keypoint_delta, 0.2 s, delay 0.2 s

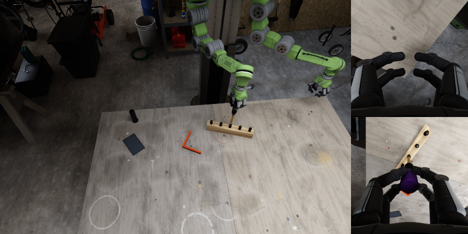R 290 992 784, 0 100 0, 38 0 -92, 7, tips 19 -12 145, 18 11 145, -18 11 145, -18 -13 146. L 887 1149 988, 0 100 1, -55 -1 84, 16, tips 18 16 131, 18 -16 131, -18 -16 131, -18 16 131. Base. Camera 1286, -5 81 58, 100 7 0

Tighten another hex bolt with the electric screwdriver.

R538497491503500493498500506t498514493i507477488m507478488r507524488 L500500500502500497498500504t500500500i500500500m500500500r500500500 B500500500
